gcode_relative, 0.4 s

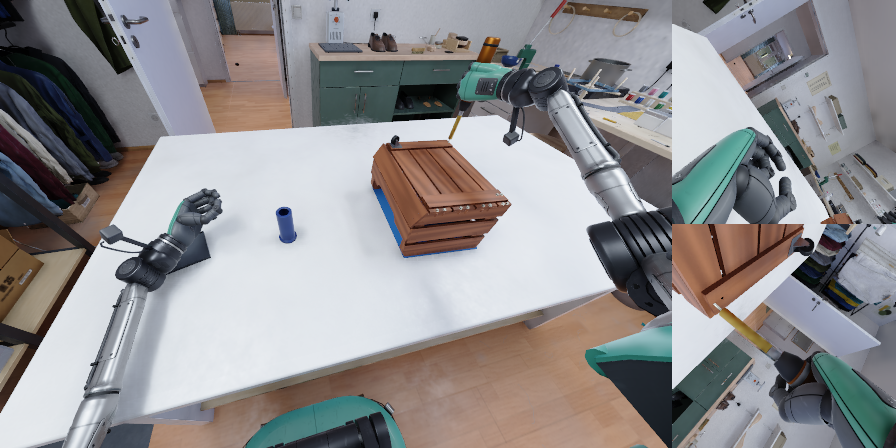R 749 -542 1062, 87 -49 -13, 47 87 -14, 0, tips 34 64 102, 20 39 66, 5 38 66, -10 34 62, -22 32 59. L 622 134 875, 25 -95 19, -97 -26 0, 1, tips 17 -35 107, 18 -59 108, 6 -44 74, -10 -40 66, -21 -39 60. Base. Head -14 37. Camera 163 -21 1243, 65 -19 -74, -23 -97 4

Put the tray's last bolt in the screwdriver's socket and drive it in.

T1 G91 G1 X-2.2 Y1.9 Z0.3
T2 G91 G1 X0.0 Y0.0 Z0.0 A0.0 B0.0 C0.0 S0.7
